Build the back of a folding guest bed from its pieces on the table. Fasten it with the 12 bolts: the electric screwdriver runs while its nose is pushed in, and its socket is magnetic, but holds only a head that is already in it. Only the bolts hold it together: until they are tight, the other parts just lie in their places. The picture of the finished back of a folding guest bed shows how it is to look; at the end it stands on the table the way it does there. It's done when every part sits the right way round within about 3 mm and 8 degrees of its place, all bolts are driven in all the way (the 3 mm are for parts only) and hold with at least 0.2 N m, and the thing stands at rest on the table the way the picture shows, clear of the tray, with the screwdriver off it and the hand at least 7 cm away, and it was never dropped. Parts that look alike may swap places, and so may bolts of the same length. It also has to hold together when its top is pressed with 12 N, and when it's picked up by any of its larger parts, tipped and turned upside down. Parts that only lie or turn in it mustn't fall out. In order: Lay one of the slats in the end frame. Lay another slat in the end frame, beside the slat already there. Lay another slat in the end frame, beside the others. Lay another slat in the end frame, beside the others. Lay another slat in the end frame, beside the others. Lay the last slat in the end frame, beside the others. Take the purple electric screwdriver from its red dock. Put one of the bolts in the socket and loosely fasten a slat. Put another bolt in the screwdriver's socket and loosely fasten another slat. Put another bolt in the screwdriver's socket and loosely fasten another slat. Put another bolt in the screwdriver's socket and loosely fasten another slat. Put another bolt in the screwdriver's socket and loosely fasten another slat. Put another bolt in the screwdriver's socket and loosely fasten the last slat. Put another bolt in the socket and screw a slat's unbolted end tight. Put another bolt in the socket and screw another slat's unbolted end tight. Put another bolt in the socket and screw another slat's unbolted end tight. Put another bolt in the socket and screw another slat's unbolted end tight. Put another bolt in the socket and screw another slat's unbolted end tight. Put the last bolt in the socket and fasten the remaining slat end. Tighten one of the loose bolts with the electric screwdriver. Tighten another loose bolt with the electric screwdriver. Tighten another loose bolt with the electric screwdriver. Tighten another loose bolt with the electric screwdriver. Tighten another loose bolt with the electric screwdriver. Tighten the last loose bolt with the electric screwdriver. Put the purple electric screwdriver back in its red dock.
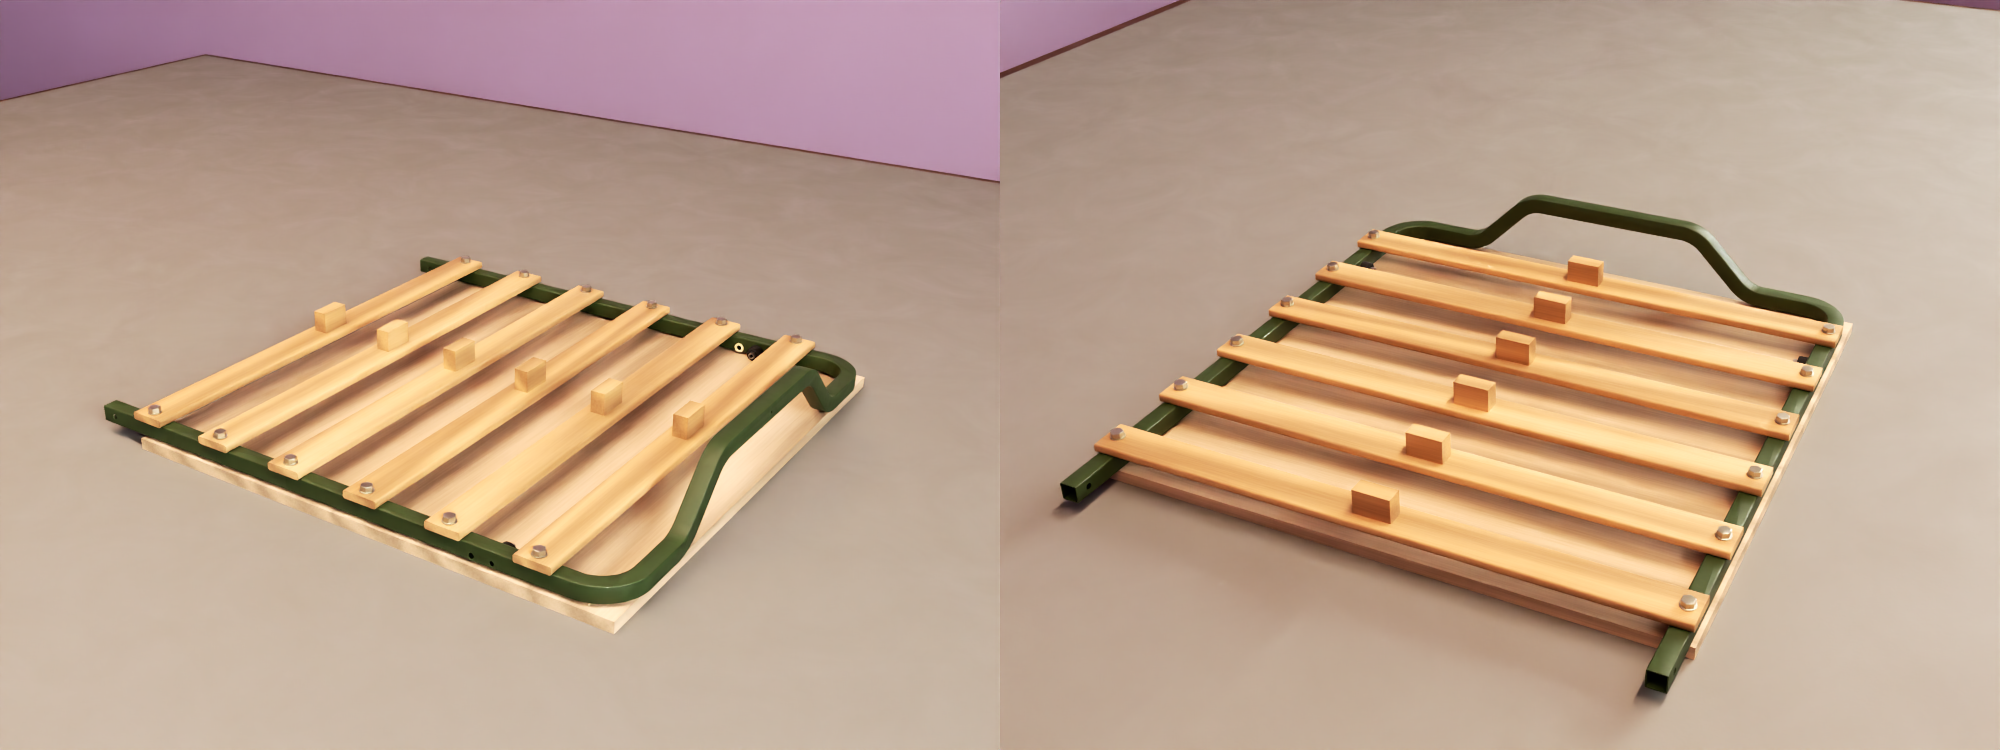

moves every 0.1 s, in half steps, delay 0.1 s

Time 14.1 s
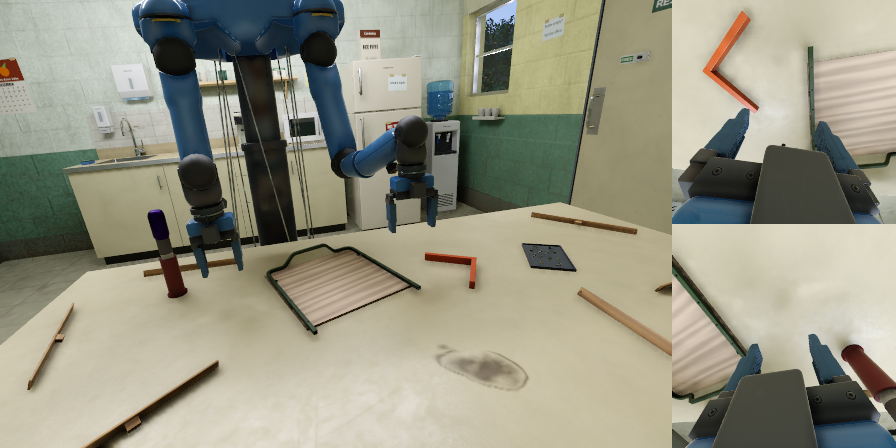C519 R426582413504600500403504476068e395540488 L542573437500600499402500481094e506539504

R438496422493490495500
R432496429493492495490
R428498435492492496500
R424502439490492498491
R419506442490494498500
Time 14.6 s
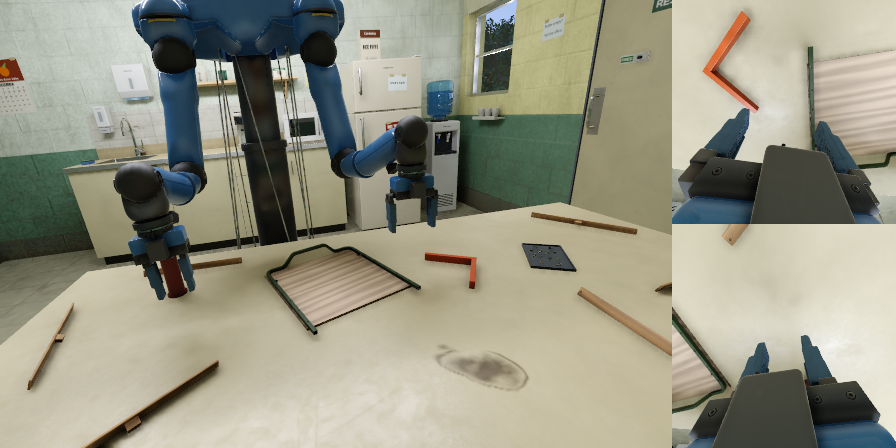C519 R408582392509599494406507467041e391536475 L542573437500600499402500482094e506539504

R417508447493494498491
R415510451492494499500
R411512454490494500500
R410514460490494500500
R410512466490494500500
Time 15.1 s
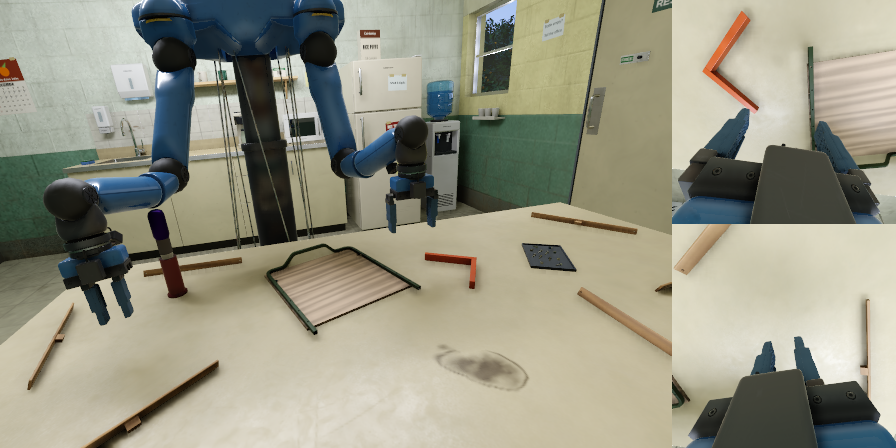C519 R385585377512598487408506461030e383532466 L542573437500600499402500482094e506539504

R408514470491496502500
R409514474491496502503
R413510479491496502500
R420506485491496502500
R438504491
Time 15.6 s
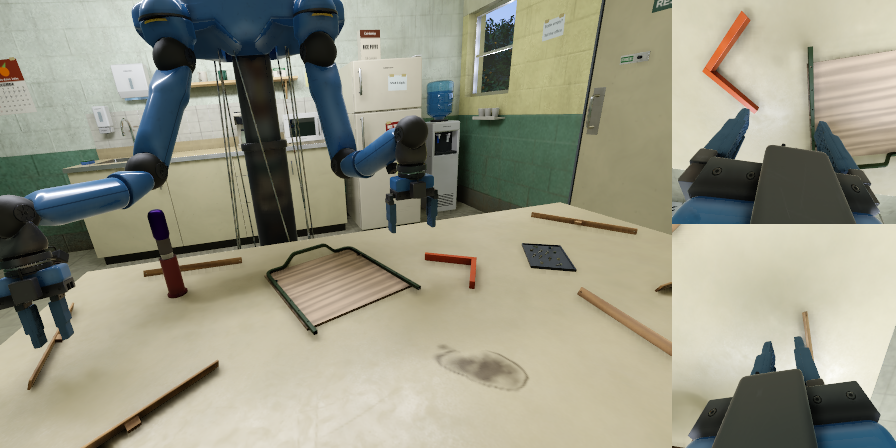C519 R360588370512597480410502456030e372527460 L542573437500600499402500482094e506539504

R458502493497500503503
R479500497498500501495
hold
R500498500
R500500500498500501506
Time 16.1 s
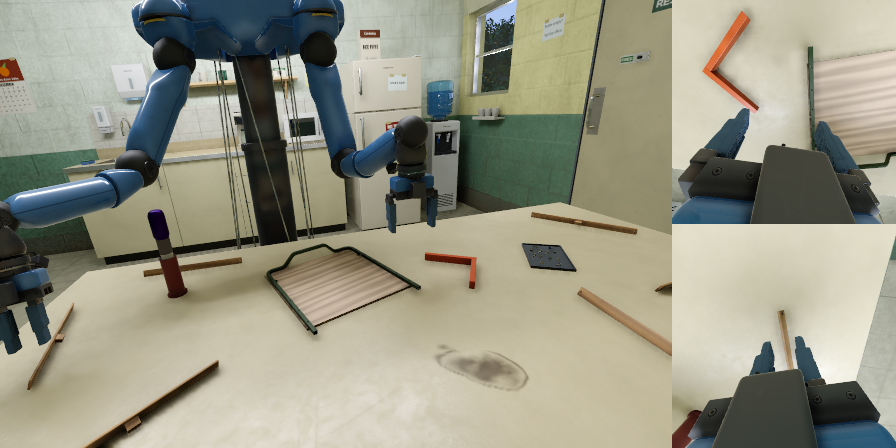C519 R353589368512597478410501456028e368524458 L542573437500600499402500481094e506539504

R500500500
hold
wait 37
R498504501
R498518504
R497532505500502500500
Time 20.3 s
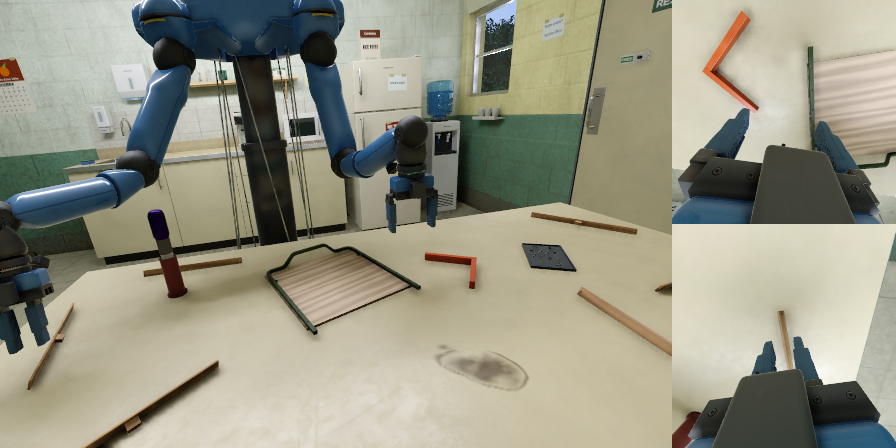C519 R353589368512597477410500455028e368524458 L542573437500600499402500482094e506539504

R499540506e500506500
R501540504500502500500
R501534502
R500522500
hold
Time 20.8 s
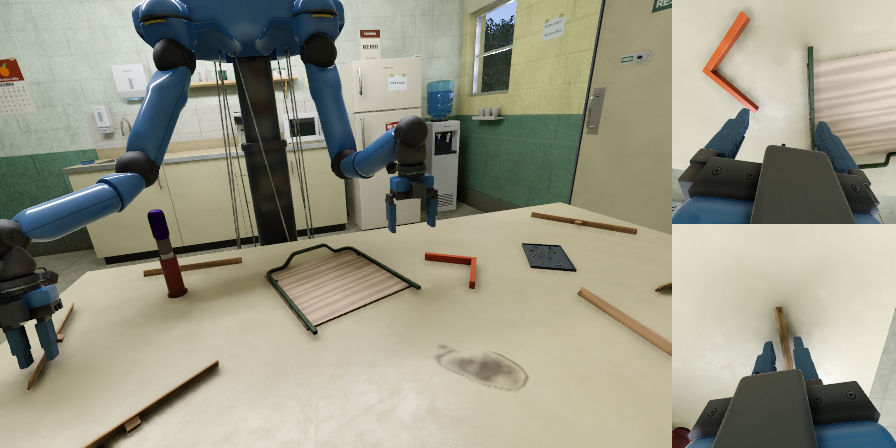C519 R352599369511597478410501457028e368525458 L542573437500600499402500482094e506539504

hold
R500498500500500500472
hold
R500500500
hold
hold
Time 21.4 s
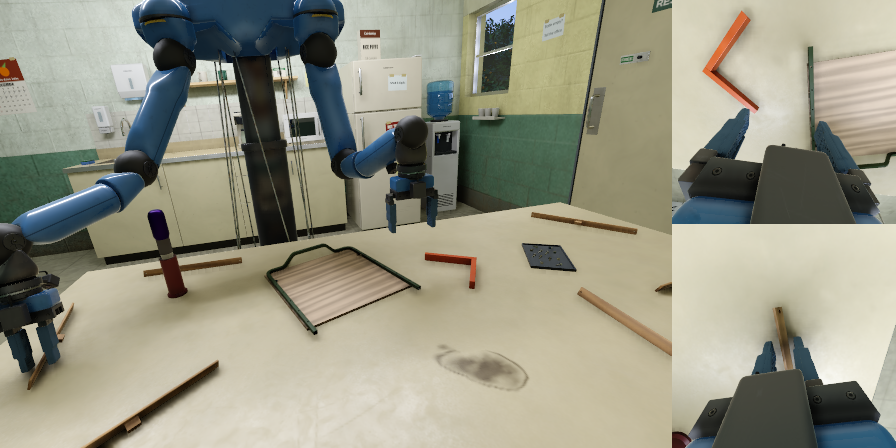C519 R352600369511597478410501457028e367524457 L542573437500600499402500482094e506539504

hold
hold
hold
hold
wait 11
R500488500 L489498496498496501496
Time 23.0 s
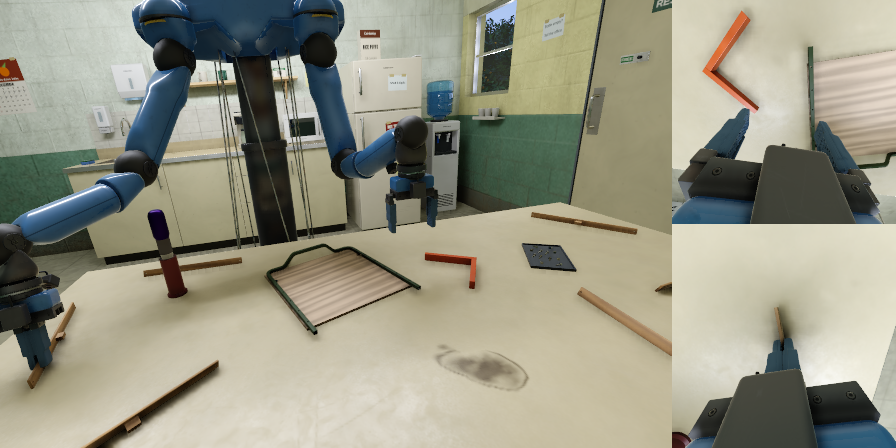C519 R352600369511597478410501457003e367524457 L542573437500600499402500482094e506539504

R502468499 L471498487497490505500
R519452495499502496500 L451496478494482508488
R547444487500506487500 L432492468492474512500
R570444481499506480500 L421492464491470515492
R583446478498508478500 L420492462494468518500
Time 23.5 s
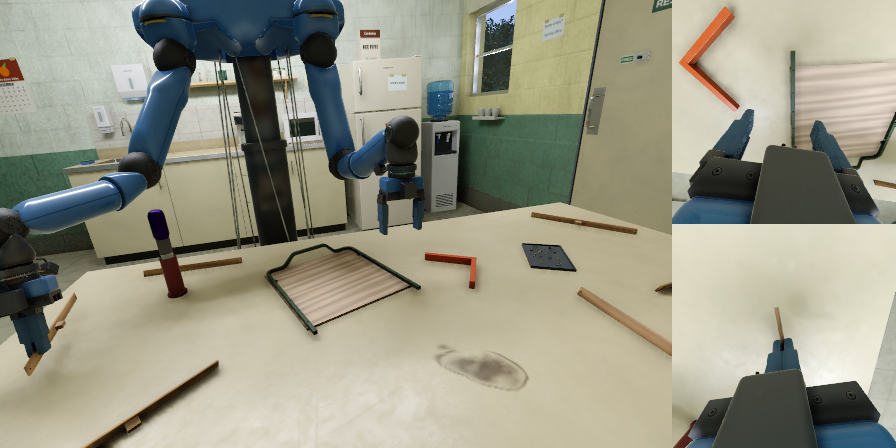C519 R357591368515596477409504459003e369526458 L532572432495600494405493469082e503540504

R592446479499508477500 L420494462495468519493
R593446483501508476500 L421492461497470521500
R594448485502508475500 L420492462498470523492
R598452487504508476500 L423492463499468521500
R602456489505506475500 L424490464502468522493
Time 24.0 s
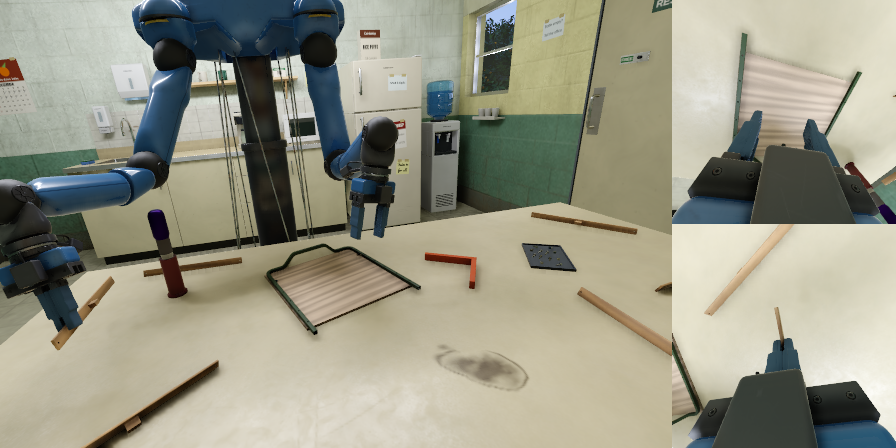C519 R382576363533591475409524466003e375525457 L510570421480597486421476443059e500539501

R604464494507506474500 L424490464505470522500
R604474500507506474500 L425490463505472522493
R605484502508506472500 L427492465506472523500
R606492506510506471500 L428490466509470524494
R605496512513506471500 L431492469511472522500
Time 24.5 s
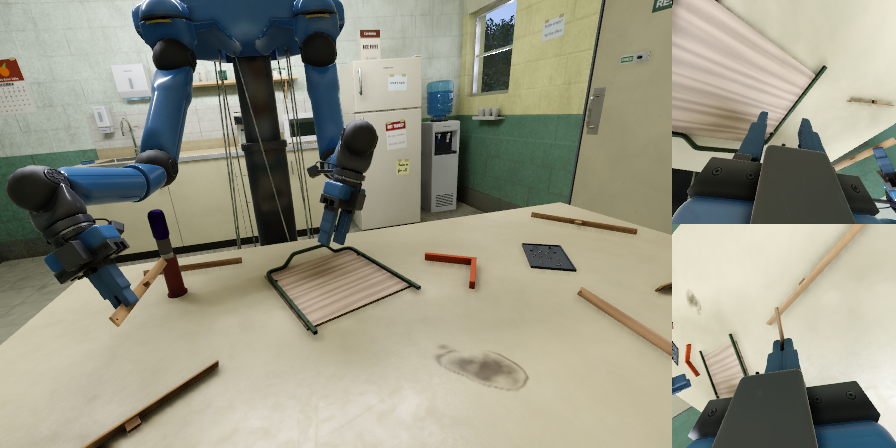C519 R411568362552583479416547475003e382525455 L489568411465592482447465423045e497537496

R601500515514504473500 L429492470511472522494
R591500516514502476500 L429494470513472523500
R574500514512502480500 L430492472516474523500
R553498511509502485500 L430492472516476523500
R531498506505500491500 L433492472518476522500
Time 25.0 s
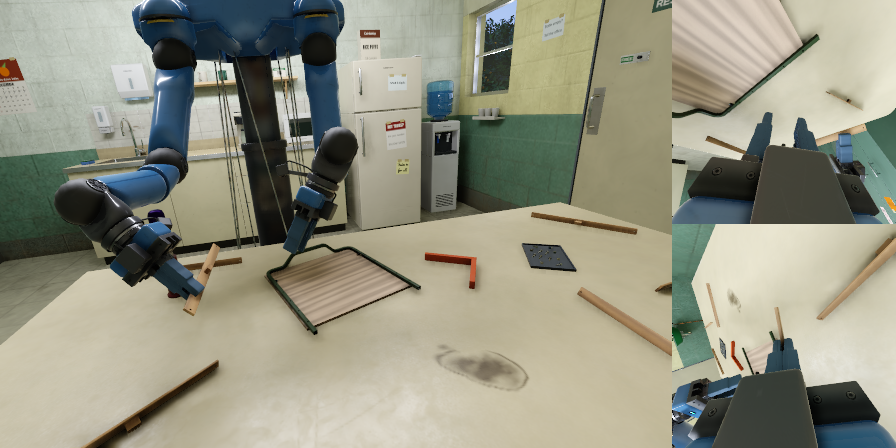C519 R437568367569571487428568485003e389524455 L469566402450585482478468408033e493534489

R513498503 L434490474518476522500
L434490474519476520503
L437490474521476519500
L442488473521478519500
L447492476520480518497
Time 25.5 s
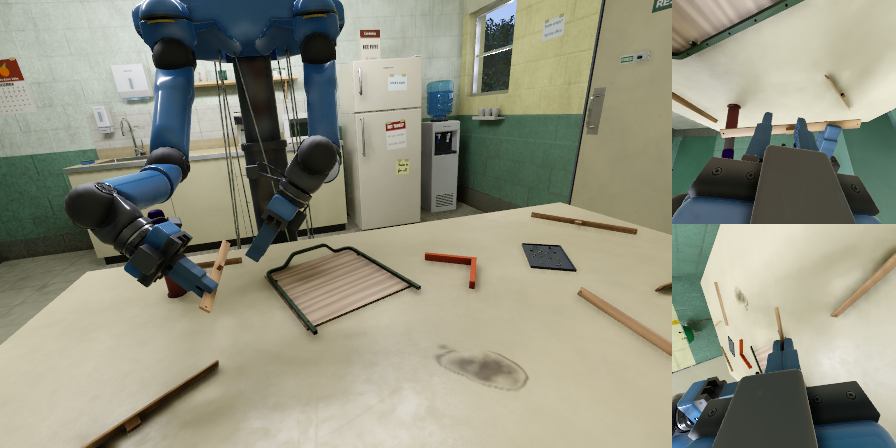C519 R441567367572568488431571487003e390524454 L451564394438577484505484401035e489530482

L455494480517484514500
L470494486513490510500
L484496493507494505500
L493498498
hold
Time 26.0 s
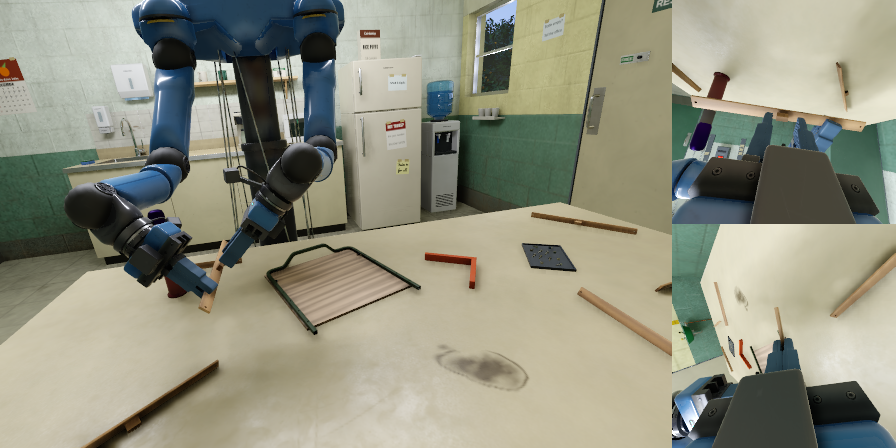C519 R441567367572568488431571487003e390524454 L441562389431571486519499402032e487525476

hold
hold
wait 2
L501500502501500502500
hold
hold
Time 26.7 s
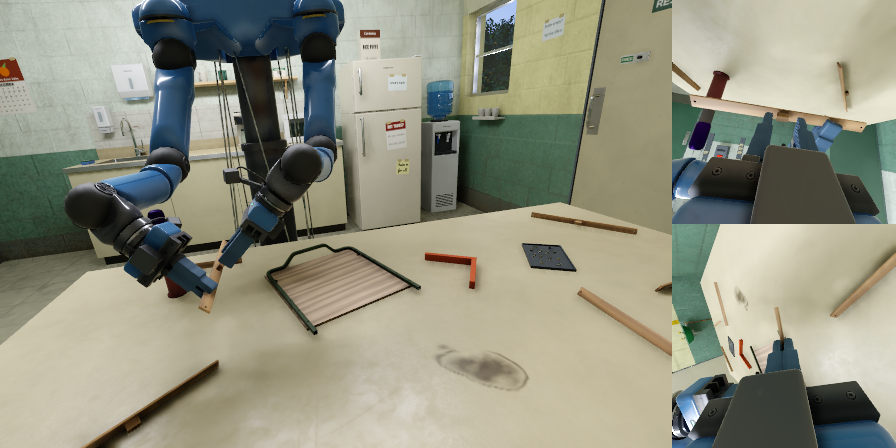C519 R441567367572568488431571487003e390524454 L440562389430571486519500402032e487526476

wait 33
L498500501
L492506499
L483516501503498500500
L482518500
L483516498
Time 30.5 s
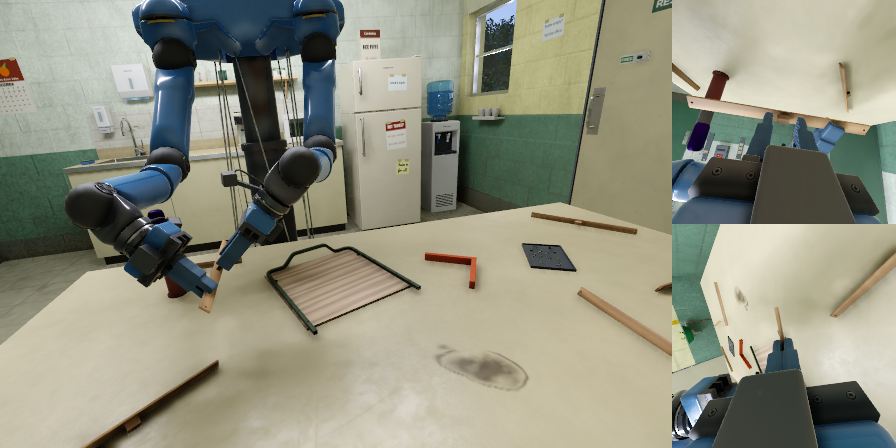C519 R441567367572568488431571487003e390524454 L439564389430571487519501402032e486525476

L490508498
hold
L500498500
L500498500500500500468
hold
hold
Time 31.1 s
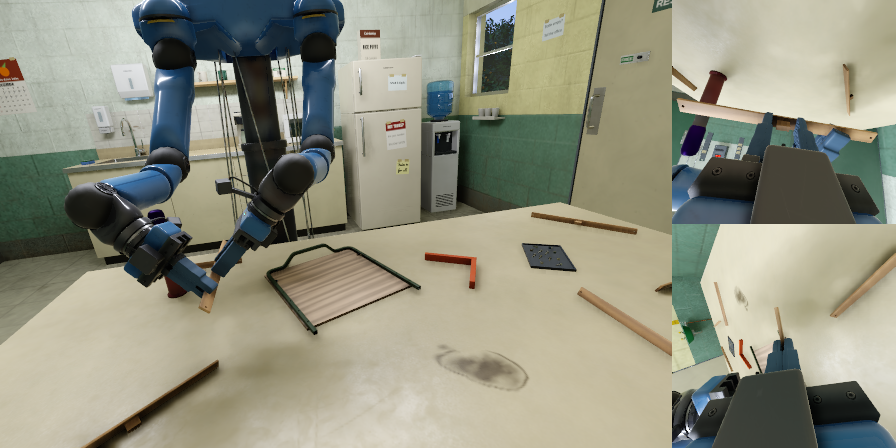C519 R441567367572568488431571487003e390524454 L436566388430571487520501402032e485525475

hold
L500500500
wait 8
R500500500500500500519
hold
hold
R500498503
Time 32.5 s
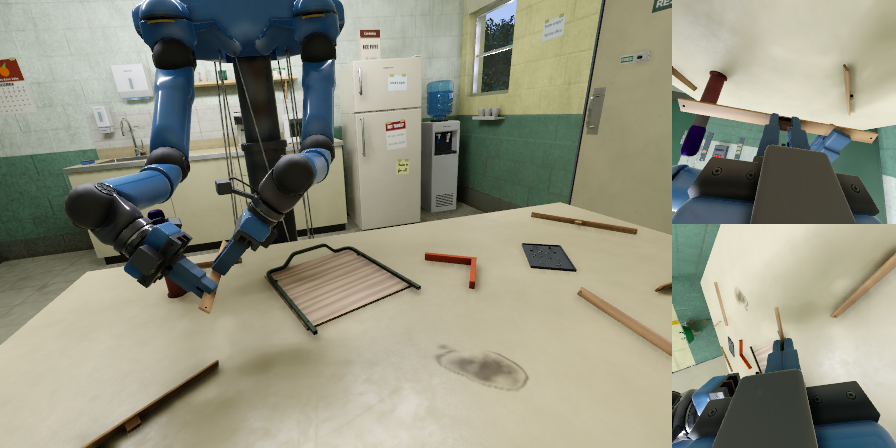C519 R441567367572568488431571487003e390524454 L436567388430571487520501402017e485525475

hold
hold
R497498500
R490492500
R483482504
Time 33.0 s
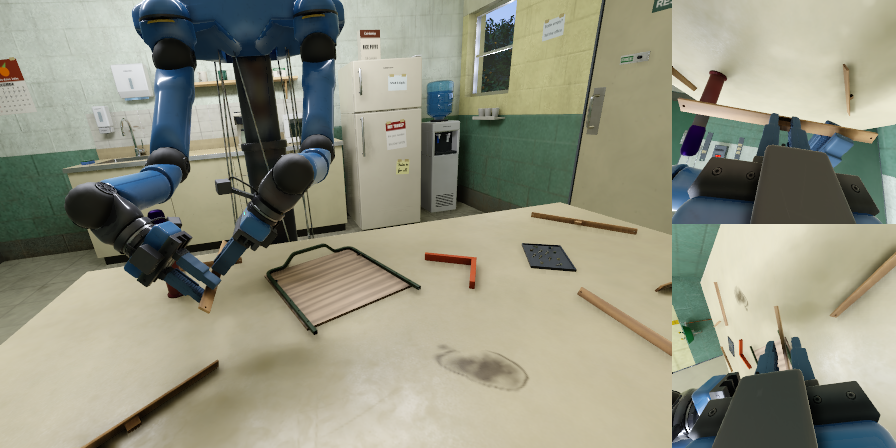C519 R440567367572568488431571487022e390524454 L436566388430571487520501402017e485525475

R475476508
R472472507
R477476506
R484482506
R491492502
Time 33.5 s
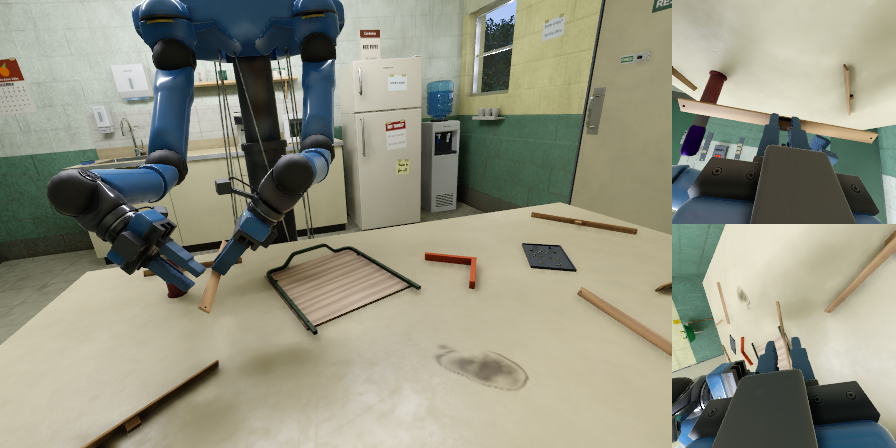C519 R434561369572568488431571487022e387525456 L436566388430571487520501402017e485525475

hold
hold
hold
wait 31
R501502507500498503500 L504500502499502498500
R505510519497494505500 L514504504496508495500
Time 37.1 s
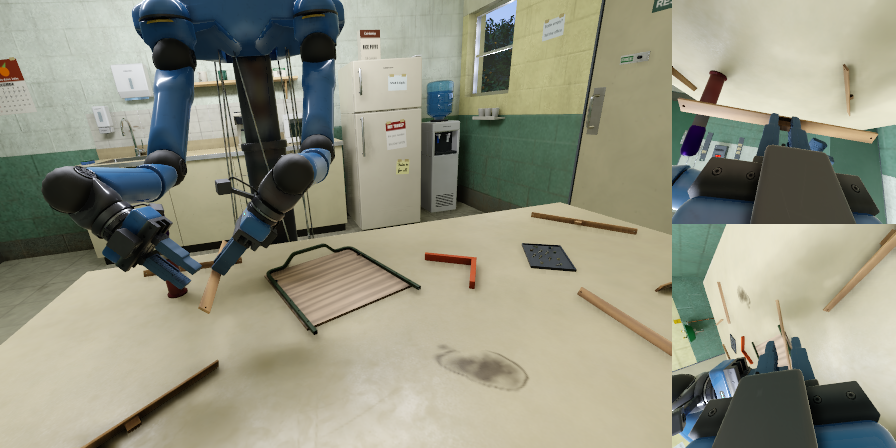C519 R433560369572568488431571487022e387525456 L436566388430571487520501402017e485525475

R510518534492488509500 L526508507495514491500
R511524551489480515500 L540514508494520487500
R511528564486474517504 L553518511493526485500
R509528568484472518500 L557520513492528484500
R506526570487472519500 L557522513490528482500
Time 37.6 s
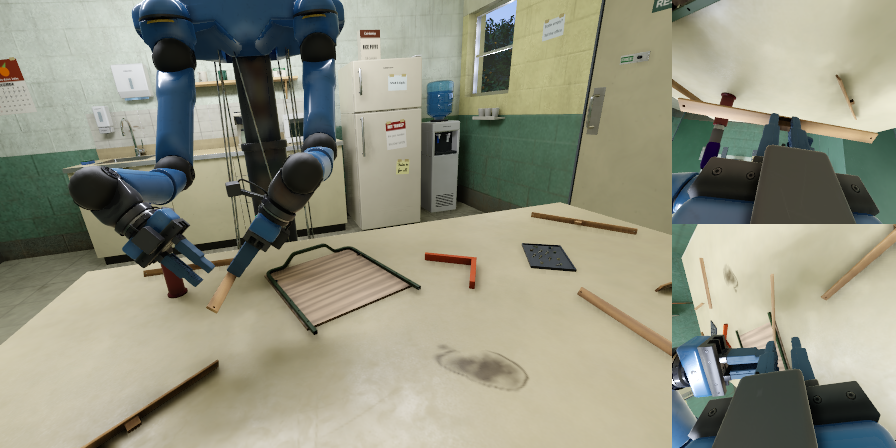C519 R435566380566575492427562471022e389531464 L445570390436576494504495400017e487523473

R499524571487470519500 L560522513491528479500
R497524572486470517503 L560520513491530479500
R497524572487470519500 L559522511490530482500
R497522575488470517500 L559522511490528482500
R494518575488470517500 L559522511492528481500
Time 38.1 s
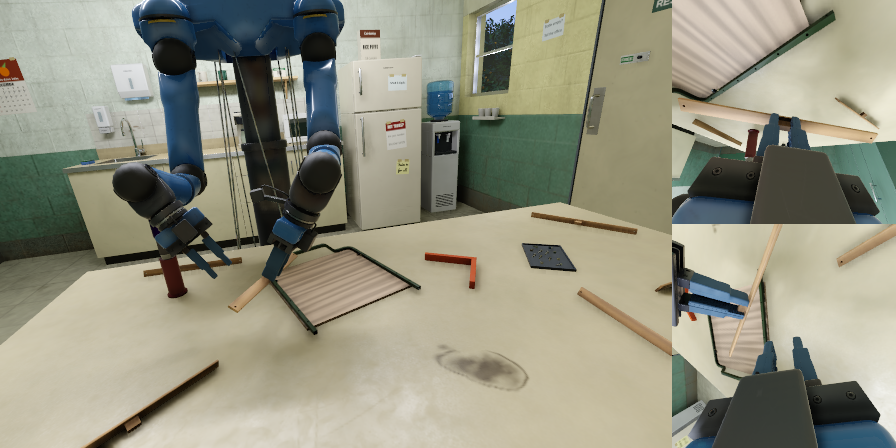C519 R434573399554584497430543443026e390539479 L461576394450587502475488404017e491522472

R490518576488468517500 L560522510492530481500
R488518577488468517504 L560522510489530480500
R484520575490468516500 L559520511489528480500
R480522573491468518500 L559520511492528481500
R477522573491468518500 L559520509492528481500
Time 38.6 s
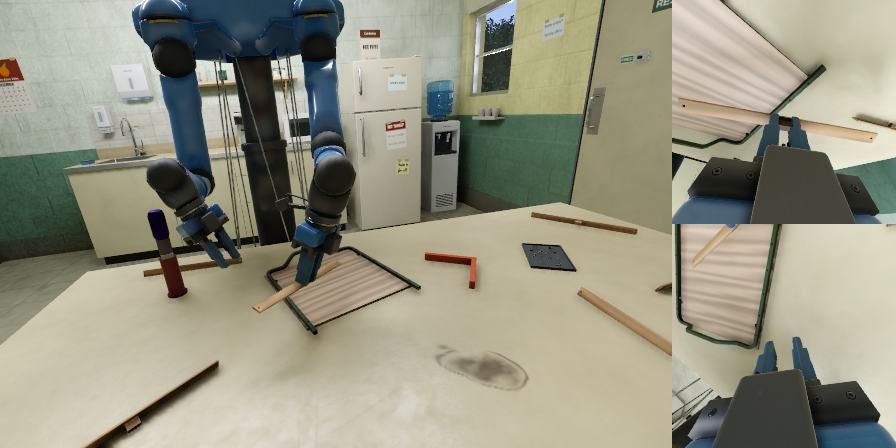C519 R431578420540592501445524420025e389543495 L478582397468595506447487416017e493523473

R474522573493468516500 L559520509490528482500
R474522573493468516500 L558518507490530482500
R472522573493468516500 L559518506491530479500
R469522572493468516500 L559516506491528479500
R466520572494468518503 L555516507492526484500
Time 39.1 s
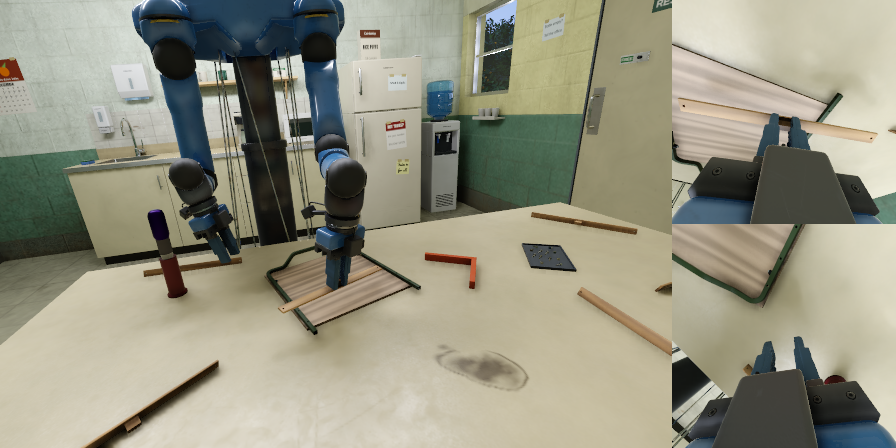C519 R423584440524597502470510405029e384545513 L494588399487599504424493435017e495526476

R464518569494468518500 L548514507491522486500
R461516569496468517500 L536510506494516489500
R461514566497468515500 L524506504496510493500
R463508559497470515496
R465504549496474514500
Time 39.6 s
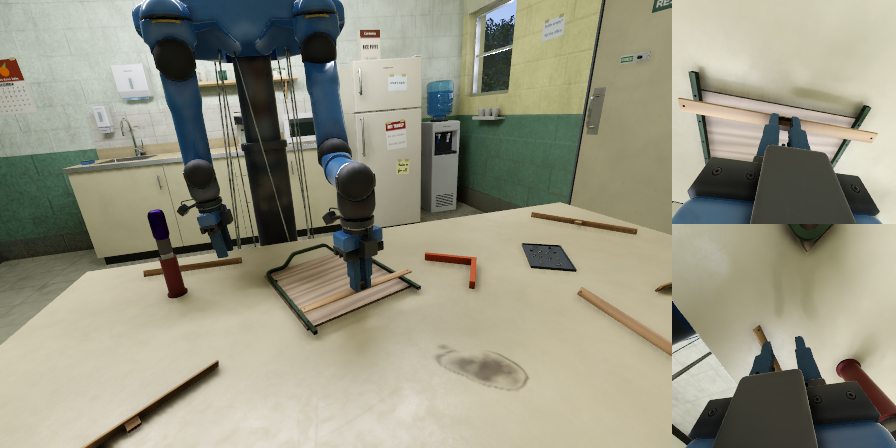C519 R413589459508600502500502400032e377543531 L506591401499600499413499450017e497529480

R474500537498480510500
R483498524501488507506 L500500500
R492498509501494504500
R498500501
R500500500
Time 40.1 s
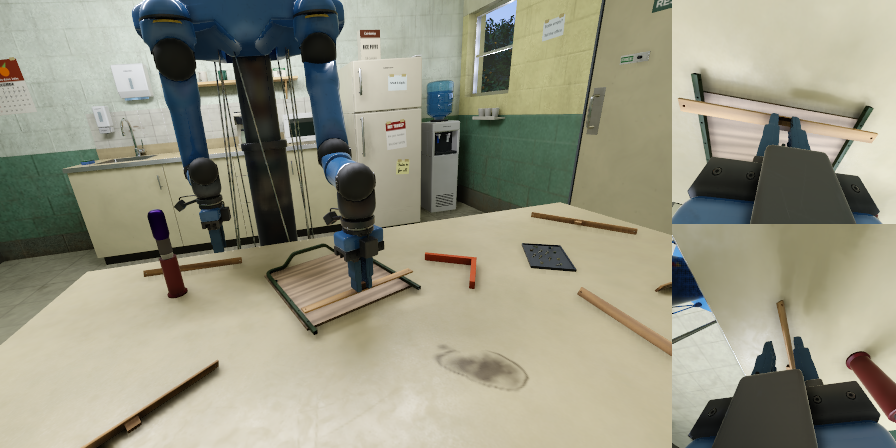C519 R406589468499600501516501401028e372541539 L506591401500600499413499450017e497529481

hold
hold
hold
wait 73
R500502500 L500500500
R502514499 L500512500
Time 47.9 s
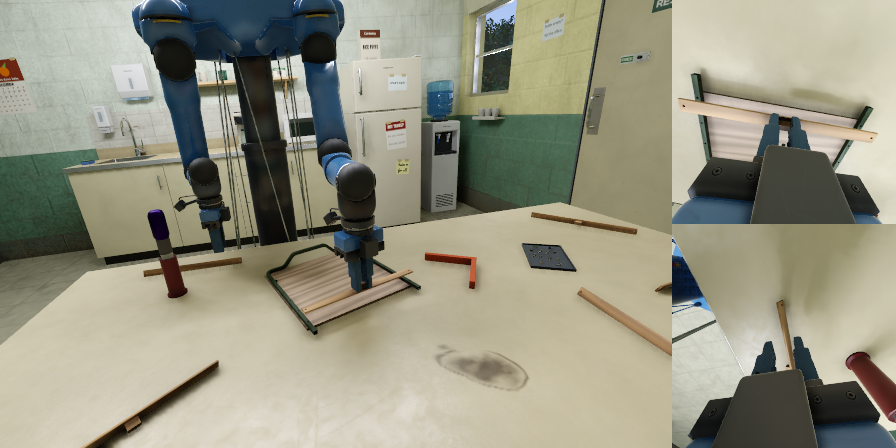C519 R406589468499600501516501401028e372541539 L506591401500600499413499450017e497529481

R500526497 L500526497502500499500
R500536497 L500530497
R502542499 L500522497
R500536500 L500512500
R497526500
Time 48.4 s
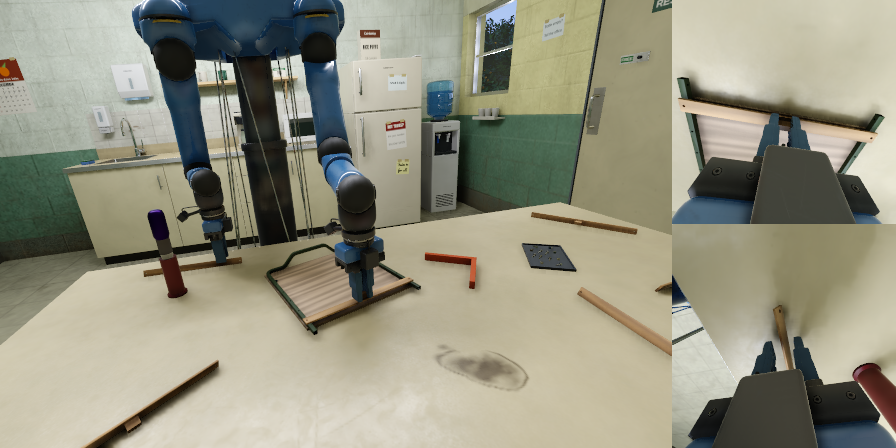C519 R407598467499600501516501401028e372541539 L506597401500600500413500451017e497528479

R499516498
hold
hold
R500498500500500500472
hold
hold
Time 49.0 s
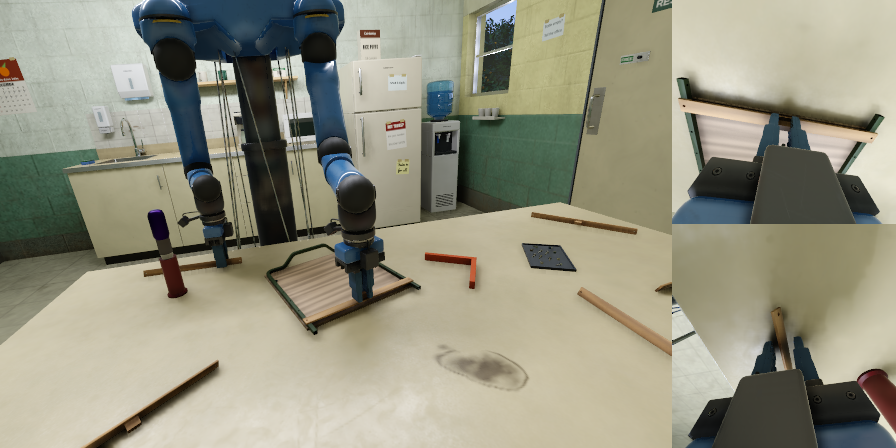C519 R406601467499600501516501401028e372541539 L506597401500600500413500450017e497528479

hold
hold
hold
hold
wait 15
R500496500 L501502502500498500515
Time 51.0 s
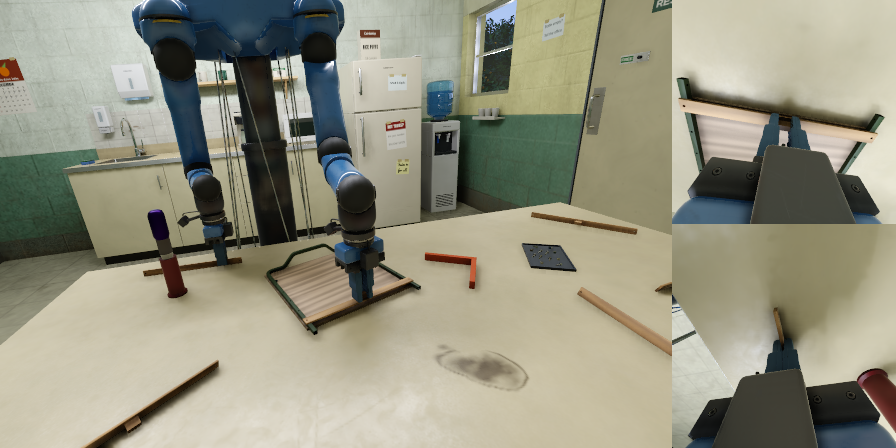C519 R406601467499600501516501401003e372541539 L506597401500600500413500450017e497528479

R500476497499502498500 L501502502500498500511
R504456492499504496500 L500498500
R519442476497510490500 L498478501
R535436458496516483500 L494454499500496503500
R542434450495522478500 L482440497499486511500
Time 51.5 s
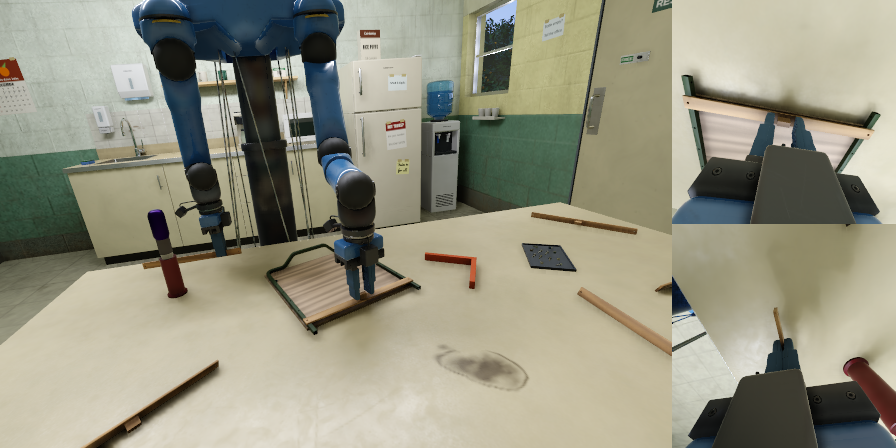C519 R409591463505600498510498401003e373541538 L506594401500600500414500449028e496528480

R542436447495524475500 L469434494501476520503
R543436449497524474500 L462432495502472522500
R545434450498526473500 L459432495503472523504
R546434449500526474500 L461434493502472524500
R543436449500524474500 L462438492501470523500
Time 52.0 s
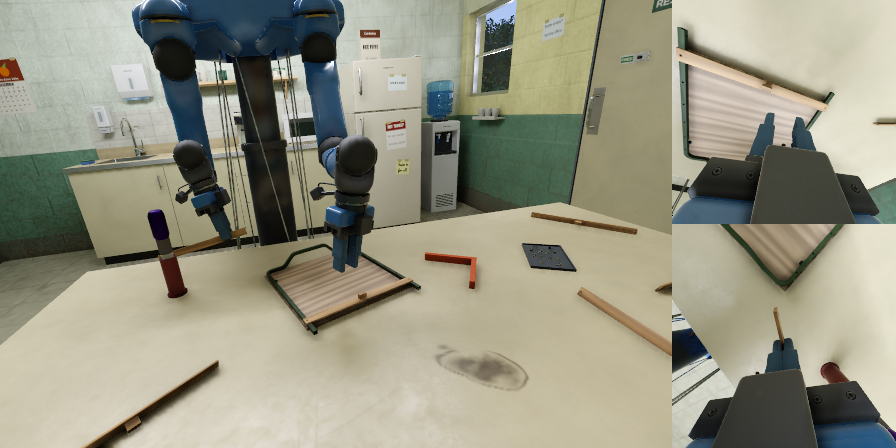C519 R422573449528596492486496401003e380544526 L497576399482598498429485431031e497528479

R540438448501524473500 L466442494501472523500
R539444450502526475500 L469446494501476520500
R539448450502526475500 L478460495501482514500
R539454450504524473500 L485476497500488510500
R537460451507524474500 L492488499
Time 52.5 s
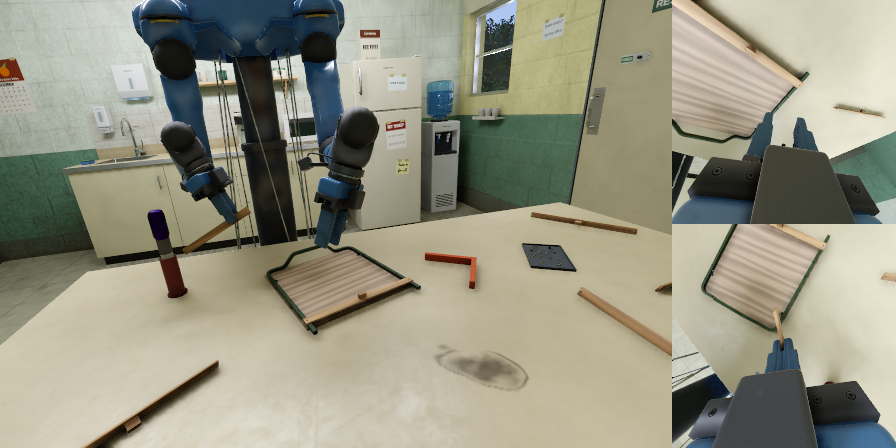C519 R433557435547587485462505408003e385545512 L489562398466594492450475417032e498527478

R536462452505524475500
R536470452505524475500 L500500500501500502500
R537478454507524474500
R537484454510524474500
R537488454510524474500
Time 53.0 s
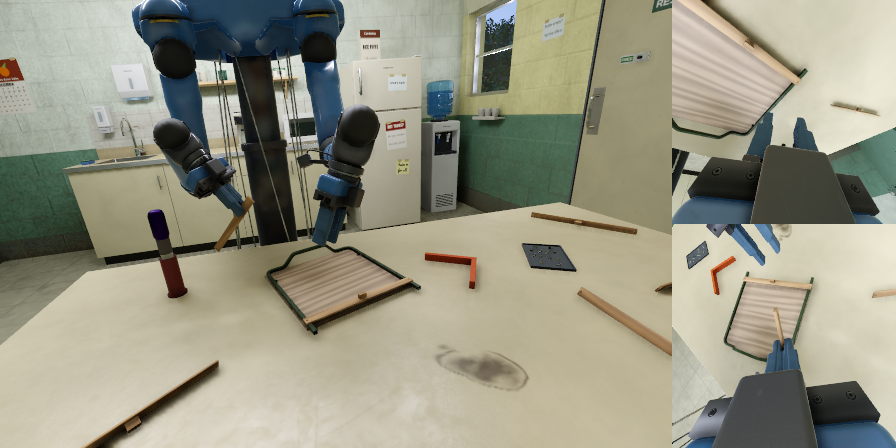C519 R444549422563575479445523419003e387545502 L488561397465593492451474416032e498527478

R536494455510524474500
R534498456510524474500
R534504456510524474500
R531510456511522475500
R531512456512522474500
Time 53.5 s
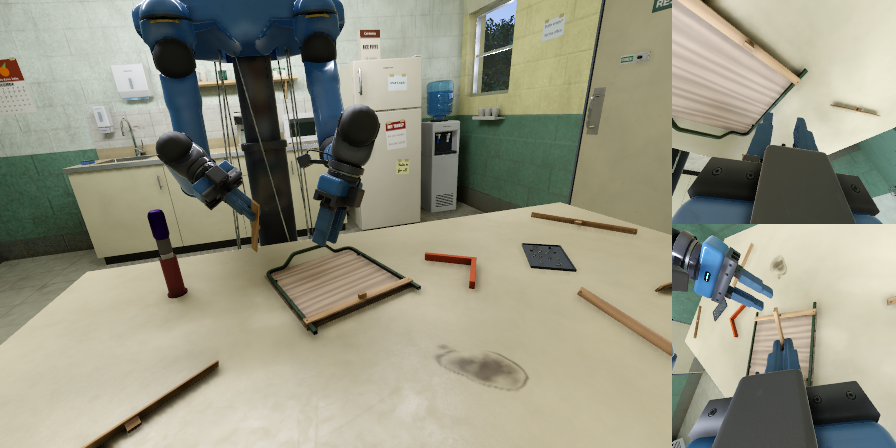C519 R454549409573561471437545437003e389544498 L488561397465593492451474416032e498527478

R531514456512522474500
R533520458512522474500
R531524459512522474500
R530524457512522474500
R530524457514520476500
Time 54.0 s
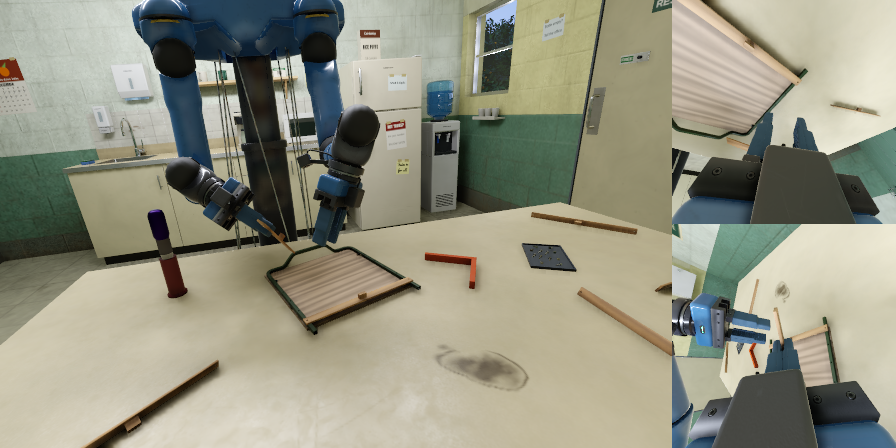C519 R463554397580547462440568458003e390543494 L488561397465593492451474416032e498527478

R530524457514520476500
R530524457515520474500
R530522457515520474500
R528522459514520476500
R526518466512518477500
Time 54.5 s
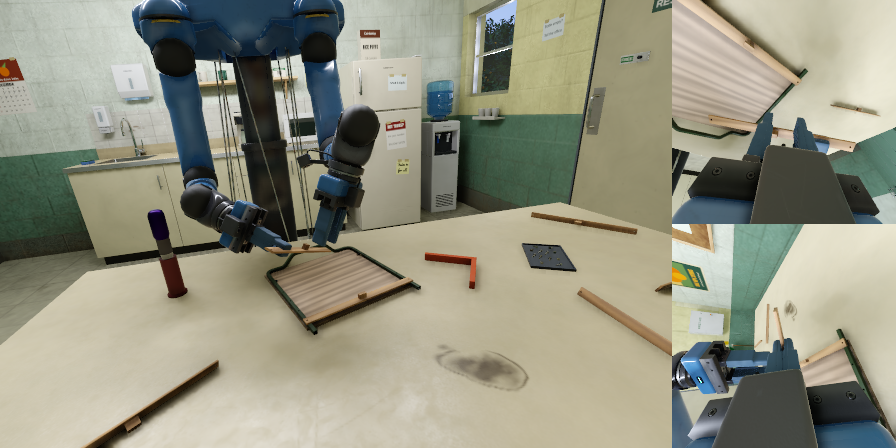C519 R472560385581534453452586480003e394541488 L488561397465593492451474416032e498527478

R523514471512516480500
R516508479510512484500
R510504484507508489500
R504502492
hold
